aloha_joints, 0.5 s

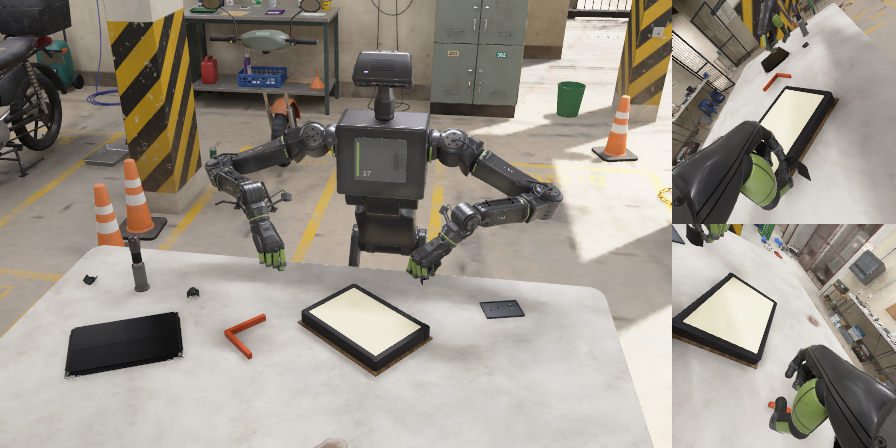R joints 37 69 -38 119 75 -62 1, 433 -258 154, 0 0 -100, 77 64 0, 17, tips 17 24 106, 17 70 108, 6 44 74, -10 40 66, -21 39 59. L joints 49 62 -57 122 82 -58 -13, 391 161 131, -1 -3 -100, -43 90 -2, 0, tips 18 -41 106, 19 -53 107, 7 -45 63, -11 -43 56, -22 -42 51. Torso joints 401. Base. Camera 1970 215 1147, -87 -17 -47, -18 98 -1
[0.856, 1.083, -0.991, 2.127, 1.424, -1.017, -0.219, 0.00, 0.018, -0.041, 0.106, 0.019, -0.053, 0.107, 0.007, -0.045, 0.063, -0.011, -0.043, 0.056, -0.022, -0.042, 0.051, 0.652, 1.204, -0.666, 2.075, 1.314, -1.077, 0.016, 0.18, 0.017, 0.024, 0.106, 0.017, 0.070, 0.108, 0.006, 0.044, 0.074, -0.010, 0.040, 0.066, -0.021, 0.039, 0.059, 0.401, 0.000, 0.000, 0.000]

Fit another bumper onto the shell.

[0.883, 0.771, -1.105, 2.068, 1.455, -1.118, -0.467, 0.00, 0.019, -0.046, 0.104, 0.020, -0.048, 0.104, 0.007, -0.044, 0.064, -0.010, -0.043, 0.056, -0.021, -0.041, 0.052, 0.652, 1.206, -0.665, 2.076, 1.316, -1.077, 0.016, 0.18, 0.017, 0.024, 0.106, 0.017, 0.070, 0.108, 0.006, 0.044, 0.074, -0.010, 0.040, 0.066, -0.021, 0.039, 0.058, 0.401, 0.000, 0.000, 0.000]
